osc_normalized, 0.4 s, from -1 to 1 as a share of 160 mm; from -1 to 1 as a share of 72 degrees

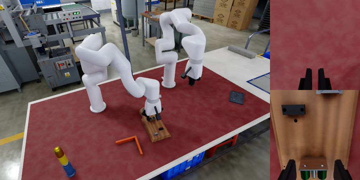R 405 -31 65, 1 -1 -100, -12 -99 1, 53. L 383 281 235, 0 1 -100, -99 -16 0, 8. Camera 1057 -404 858, -74 30 -60, 41 91 -6

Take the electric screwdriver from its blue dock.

[0.100, -0.254, 0.256, -0.001, 0.002, -0.179, -0.34, 0.080, 0.463, -0.159, 0.055, 0.002, -0.043, 0.78]
